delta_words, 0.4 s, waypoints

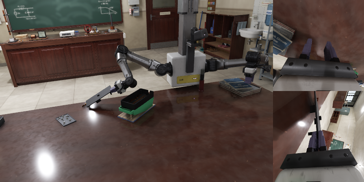R -231 651 1501, -90 41 18, -43 -89 -12, 5. L 765 578 1366, 1 100 -1, -68 0 -73, 39. Base. Camera 779, -2 41 91, 100 6 0

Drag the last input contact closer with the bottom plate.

R right 21 away 5 tipaway 0 close 5 L right 0 B500500500
